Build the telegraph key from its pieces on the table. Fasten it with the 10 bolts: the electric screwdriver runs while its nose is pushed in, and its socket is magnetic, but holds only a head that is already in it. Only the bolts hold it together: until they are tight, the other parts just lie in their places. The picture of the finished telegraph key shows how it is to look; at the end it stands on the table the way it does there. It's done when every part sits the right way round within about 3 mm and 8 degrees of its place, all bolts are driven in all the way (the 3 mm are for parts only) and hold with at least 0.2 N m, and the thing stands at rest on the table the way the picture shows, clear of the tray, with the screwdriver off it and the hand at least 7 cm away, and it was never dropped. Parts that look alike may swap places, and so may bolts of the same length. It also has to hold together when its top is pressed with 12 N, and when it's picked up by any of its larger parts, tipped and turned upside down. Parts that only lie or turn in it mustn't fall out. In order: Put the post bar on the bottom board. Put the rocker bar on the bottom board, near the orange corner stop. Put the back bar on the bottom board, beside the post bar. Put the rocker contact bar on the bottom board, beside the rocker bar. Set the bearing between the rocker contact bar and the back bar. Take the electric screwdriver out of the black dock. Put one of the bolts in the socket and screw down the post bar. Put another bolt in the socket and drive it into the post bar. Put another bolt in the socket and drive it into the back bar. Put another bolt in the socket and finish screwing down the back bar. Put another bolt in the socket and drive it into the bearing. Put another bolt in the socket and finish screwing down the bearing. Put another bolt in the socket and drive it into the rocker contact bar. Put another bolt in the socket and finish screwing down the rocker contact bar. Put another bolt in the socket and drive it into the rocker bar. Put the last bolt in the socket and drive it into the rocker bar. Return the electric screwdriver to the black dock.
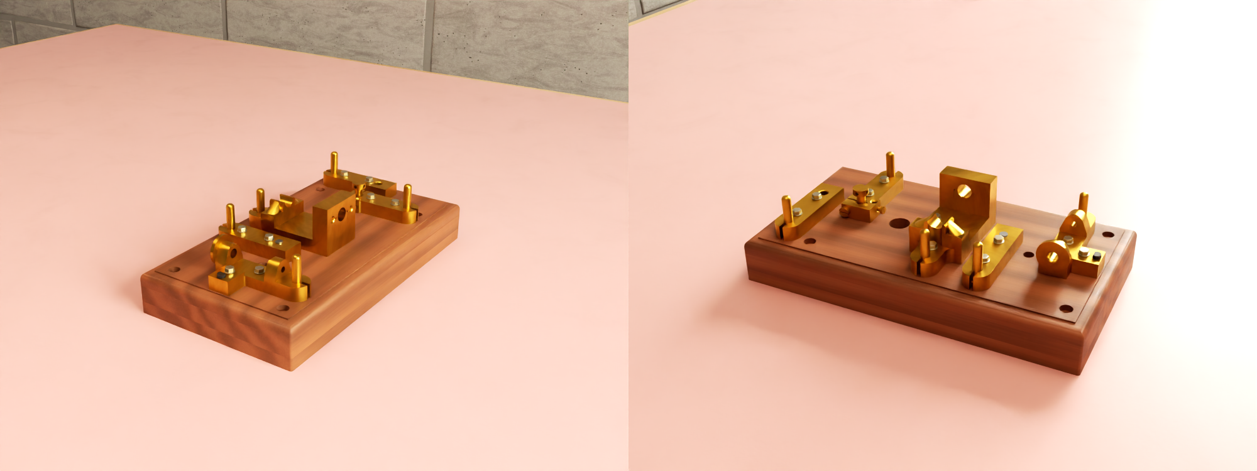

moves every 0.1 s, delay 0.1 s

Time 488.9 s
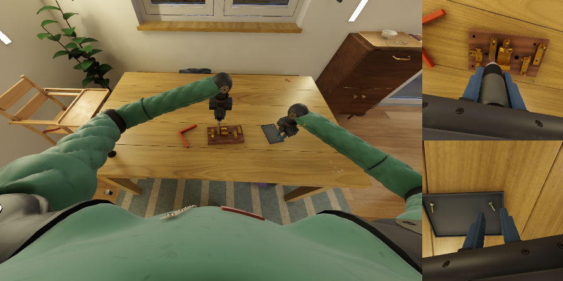C558 R607682374500600500538500407025e670615266 L512647385501600501600499495031e392614350

hold
hold
L499503498
hold
R499498499501500500488
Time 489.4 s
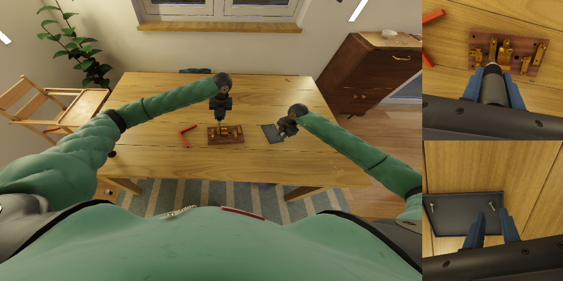C558 R607682374500600500538500407025e670615266 L512647385501600501600500495031e392614350

R500499500
R502501501500501500500
R502502501
R502502501500501500500 L499503499
R502502501500502500500
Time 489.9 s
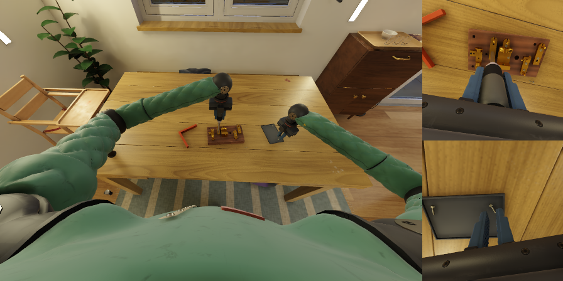C558 R608683374500600500537500407013e670615266 L511647385501600501600499495031e392614350

R502502501
R503503501 L499503498
R503503501500501500500
R501503500
R499503499
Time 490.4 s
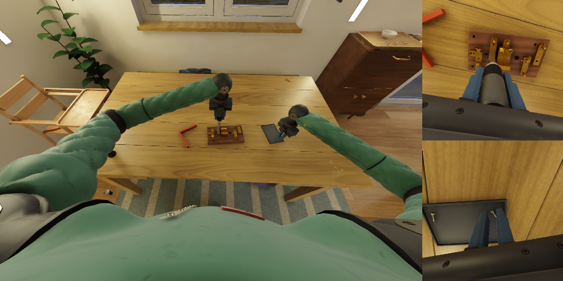C558 R610685375500600500534500406013e670616266 L511647385501600501600499496031e392615350

R499504499
R499503500
R499503500
R499503499
R500503499
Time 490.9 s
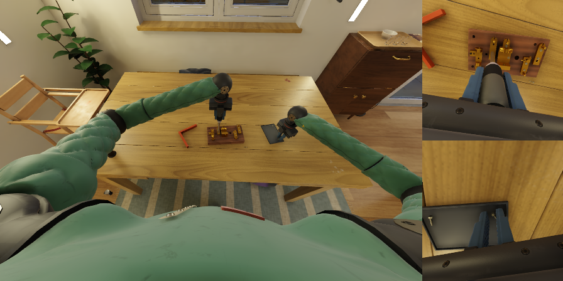C558 R609688375500600500534500406013e669617266 L512647385501600501600499495031e392615350

R500502499
R499498499
hold
L499503499
hold
hold
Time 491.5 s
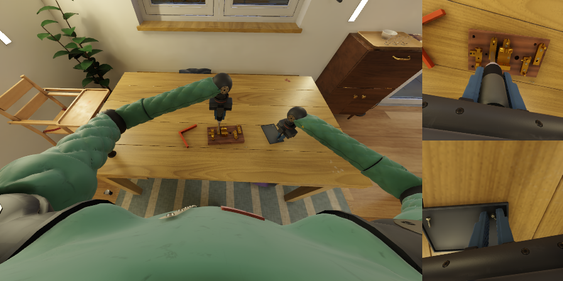C558 R609688375500600500534500406013e669617266 L511648385501600501600500495031e392615350

hold
R500498499500500500487
hold
hold
R499499500
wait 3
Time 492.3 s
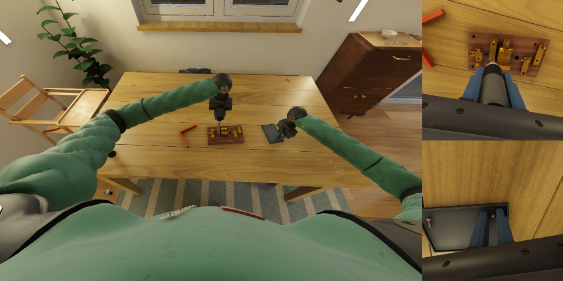C558 R609688375500600500534500406006e669617266 L512648385501600501600499495031e392615350

hold
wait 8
R499497500
R499497501
hold
R499499499501500499514
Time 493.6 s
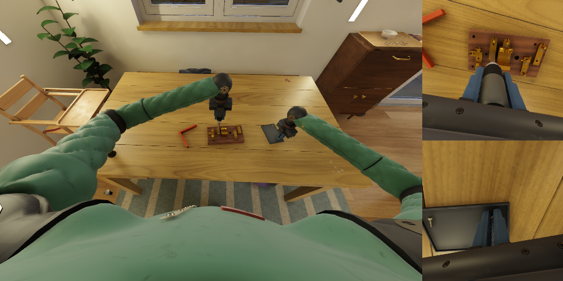C558 R609688376500600500534500406006e669617266 L511648385501600501600499495031e392615350

R499499499501500499505
R500499499500500500500
hold
hold
hold
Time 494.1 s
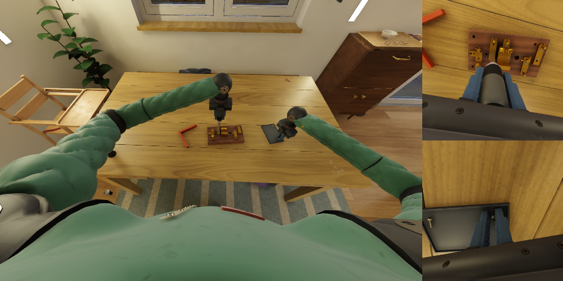C558 R609688376500600500534500406011e669617266 L511648385501600501600499495031e392615350

R498498499
R495498498
R492498497
R491499496
R493499497
R496500498
